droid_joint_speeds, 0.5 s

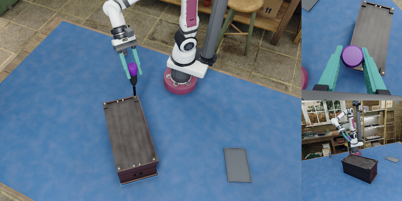R joints 50 -2 115 11 93 40, 284 -103 319, 40 48 -78, 77 -64 0, 35. Camera 835 221 1068, -51 -24 -82, -42 91 0

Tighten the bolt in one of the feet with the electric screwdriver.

[-0.03, 0.01, 0.01, 0.03, -0.04, 0.03, 0.69]
